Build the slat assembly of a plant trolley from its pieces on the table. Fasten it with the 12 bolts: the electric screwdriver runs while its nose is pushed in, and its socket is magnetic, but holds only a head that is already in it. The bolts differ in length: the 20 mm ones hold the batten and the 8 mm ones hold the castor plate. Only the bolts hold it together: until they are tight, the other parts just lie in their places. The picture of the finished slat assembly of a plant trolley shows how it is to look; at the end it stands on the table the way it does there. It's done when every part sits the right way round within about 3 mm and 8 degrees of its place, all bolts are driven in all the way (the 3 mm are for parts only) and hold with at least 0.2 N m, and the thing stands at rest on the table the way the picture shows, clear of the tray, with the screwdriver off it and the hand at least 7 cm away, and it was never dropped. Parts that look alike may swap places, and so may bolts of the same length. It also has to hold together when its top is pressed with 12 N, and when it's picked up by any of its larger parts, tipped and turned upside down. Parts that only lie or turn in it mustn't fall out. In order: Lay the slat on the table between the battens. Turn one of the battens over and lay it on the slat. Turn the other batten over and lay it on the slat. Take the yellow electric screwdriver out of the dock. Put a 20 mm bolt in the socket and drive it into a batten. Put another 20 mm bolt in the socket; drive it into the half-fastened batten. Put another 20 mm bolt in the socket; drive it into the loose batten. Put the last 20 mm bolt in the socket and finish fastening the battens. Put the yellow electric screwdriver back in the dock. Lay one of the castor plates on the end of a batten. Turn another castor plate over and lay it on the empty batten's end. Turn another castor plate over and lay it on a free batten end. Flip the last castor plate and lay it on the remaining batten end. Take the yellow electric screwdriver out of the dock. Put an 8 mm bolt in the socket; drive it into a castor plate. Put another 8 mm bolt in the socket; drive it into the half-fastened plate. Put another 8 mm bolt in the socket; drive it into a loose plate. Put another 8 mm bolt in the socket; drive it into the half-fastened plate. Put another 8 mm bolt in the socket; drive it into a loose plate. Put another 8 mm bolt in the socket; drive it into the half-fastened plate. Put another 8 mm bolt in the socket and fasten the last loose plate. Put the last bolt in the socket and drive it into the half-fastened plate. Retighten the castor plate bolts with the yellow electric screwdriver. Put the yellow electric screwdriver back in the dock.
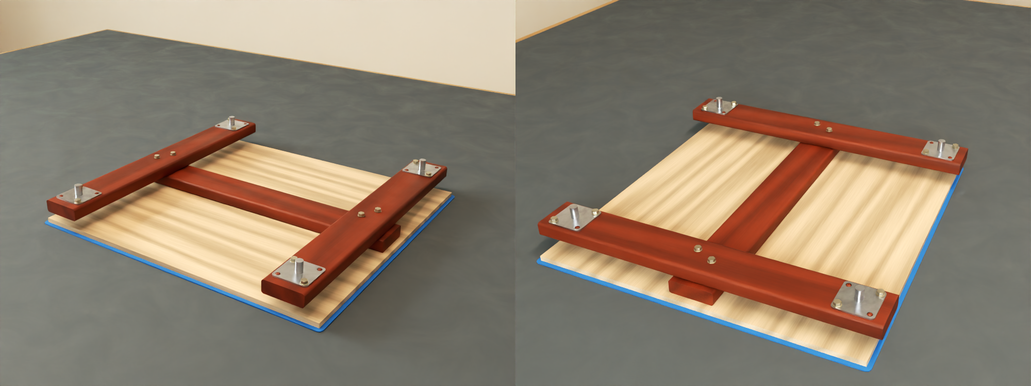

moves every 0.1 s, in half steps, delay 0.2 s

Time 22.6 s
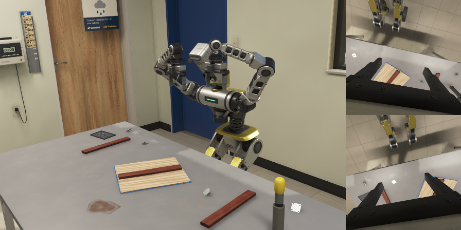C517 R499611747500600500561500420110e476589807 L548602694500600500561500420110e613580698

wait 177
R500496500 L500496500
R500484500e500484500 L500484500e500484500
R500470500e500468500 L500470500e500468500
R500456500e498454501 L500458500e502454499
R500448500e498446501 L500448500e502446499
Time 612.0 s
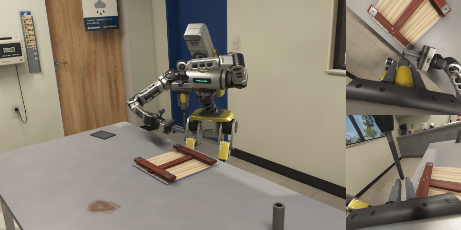C517 R506665713590523462461500408011e430645801 L506630713500600500408500539034e578574719

R485498506
R475496510 L500498500
R474494512
R480496510
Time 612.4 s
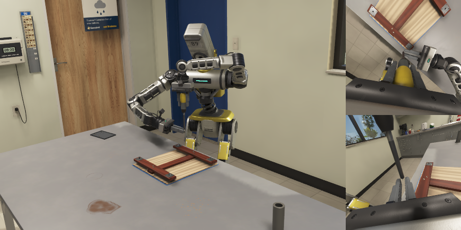C517 R505665714590523462461500408011e430645802 L506629714500600500408500539034e578574719

R489498505
hold
hold
hold
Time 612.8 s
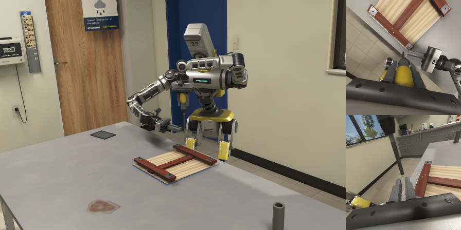C517 R500664716590523462461500408011e428644805 L506629714500600500408500539034e578574719

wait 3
B502500497
R494500502 L492498503500502500500 B509500487
R480500510500506500500 L479498508500506500500 B520499471
R463502517500510500500 L463500514500510500500 B532499455
R456502525500512500500 L456500522500512500500 B542498442
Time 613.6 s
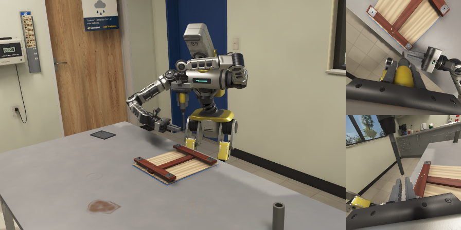C517 R498664716589523461460500408011e428644805 L504629713499600500408499540034e576574717

R463500524500512500500 L462500523500512500500 B547497434
R473500520500510500500 L471500518500510500500 B549497431
R485500513500506500500 L482498513500506500500 B547497434
R498500504 L498498504 B542498441
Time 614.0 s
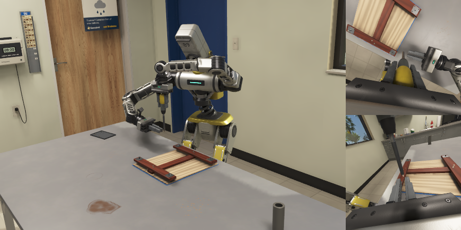C517 R469664716577523441439500421011e419642820 L473629712499600500421499561034e545575703

R508500494500496500500 L508498494500498500500 B533498452
R517500483500492500500 L518498484500494500500 B522499467
R526498471500490500500 L527496473498488501500 B510500484
R533498464500488500500 L536496464498486501500
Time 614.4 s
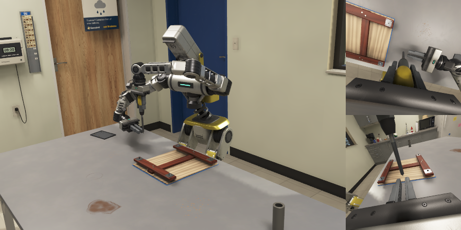C517 R443665717564523427425500434011e414642828 L447630712500600500434500575034e516575690

R531498465500488500500 L535496467500488500500
R522500476500490500500 L522498476500492500500e525492487
R509500489 L509498489500496500500
L503498498
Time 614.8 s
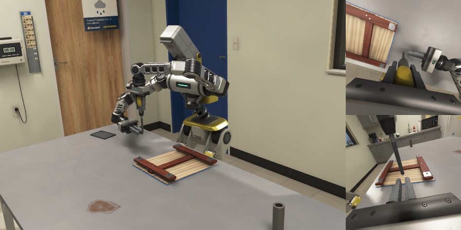C517 R445664710568523431429500430011e413644820 L449629706499600500430500572034e518574684

hold
hold
hold
hold
hold
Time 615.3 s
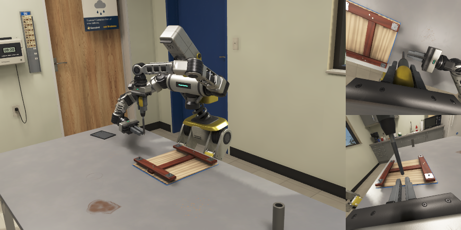C517 R446664709570523432430500428011e413645818 L450629705499600500429500570034e520573683

hold
hold
hold
hold
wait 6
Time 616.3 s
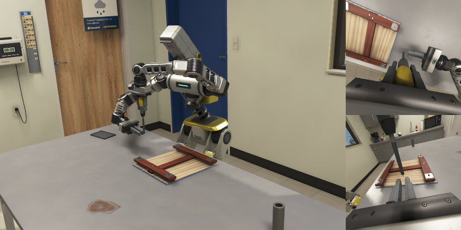C517 R446664709570523432430500428011e413645818 L450630705499600500429500570034e520574683

hold
hold
hold
hold
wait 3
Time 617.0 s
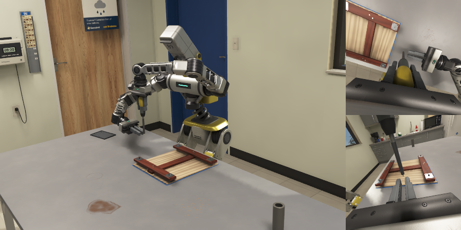C517 R446664709570523432430500428011e413645818 L450630705499600500429500570034e520574683

hold
hold
hold
hold
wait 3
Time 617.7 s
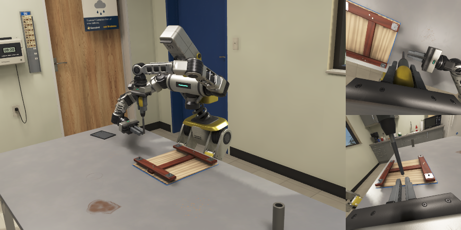C517 R446664709570523432430500428011e413645818 L450630705499600500429500570034e520574683

hold
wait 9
R498500504503500500500 L501500494
R489504515507502500500 L501504484
R476508532514502502500 L503512466
